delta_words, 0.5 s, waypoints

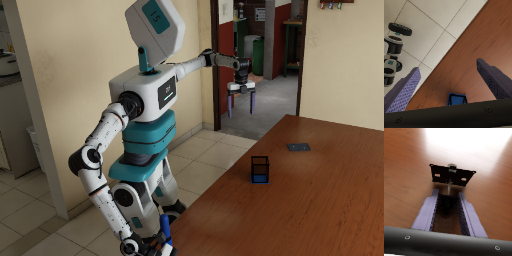R -19 917 809, 82 52 -23, -26 0 -96, 35. L 217 700 1709, 0 100 0, 98 0 21, 109. Base. Camera 1700, -2 41 91, 100 5 0

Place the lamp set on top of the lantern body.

R left 1 up 11 near 1 close 10 L right 0 B500500500
